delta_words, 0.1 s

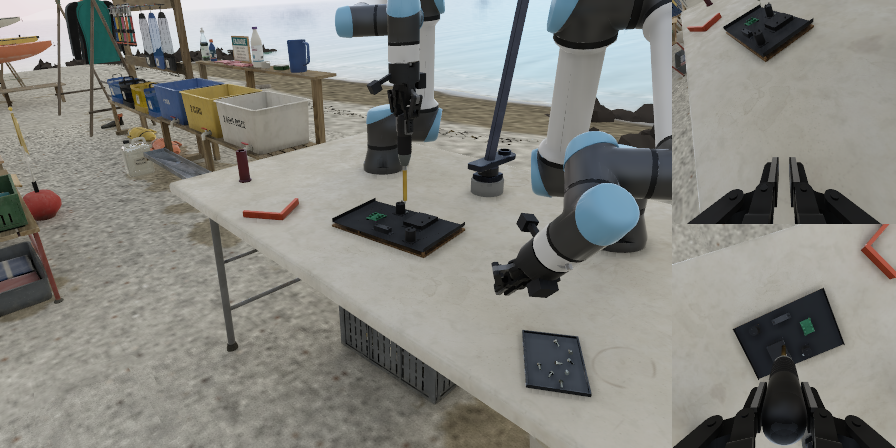R 156 295 1240, 0 100 -1, -39 2 92, 36. L 290 503 788, -25 77 58, 97 22 12, 11. Camera 590, -2 41 91, 100 6 0

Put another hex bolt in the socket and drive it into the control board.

R left 13 down 8 away 45 tipaway 1 close 15 L right 12 down 2 near 51 tipnear 13 cw 4 tipright 3 close 1
